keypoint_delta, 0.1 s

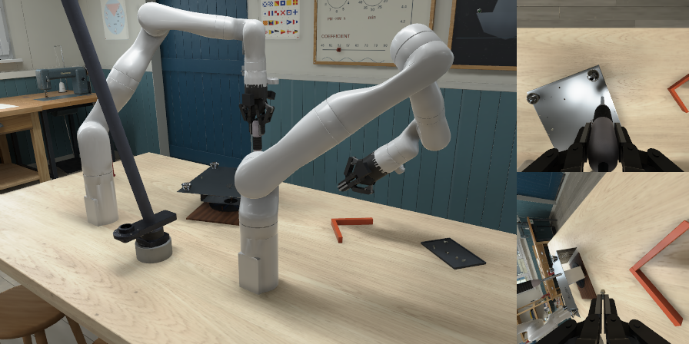R 254 453 1233, -61 64 47, 38 75 -54, 2. L -12 312 1427, 0 100 0, 80 0 -61, 31. Camera 599, -1 31 95, 100 2 0

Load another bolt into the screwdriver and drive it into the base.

R479499511488484503489480517 L500505500490501505506500493
